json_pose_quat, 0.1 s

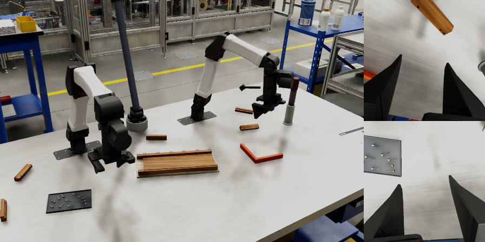R 396 -297 118, 0 -4 -100, -1 100 -4, 75. L 321 464 102, 10 3 -99, -26 96 0, 69. Camera 1417 -640 873, -75 47 -48, 52 85 2
{"right": {"position": [0.396, -0.297, 0.118], "rotation": [0.002, -0.004, 1.000, -0.020], "gripper": 0.075}, "left": {"position": [0.321, 0.464, 0.102], "rotation": [0.052, -0.133, 0.990, 0.006], "gripper": 0.069}}

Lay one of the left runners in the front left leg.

{"left": {"position": [0.287, 0.499, 0.098], "rotation": [0.053, -0.167, 0.984, 0.013], "gripper": 0.065}}
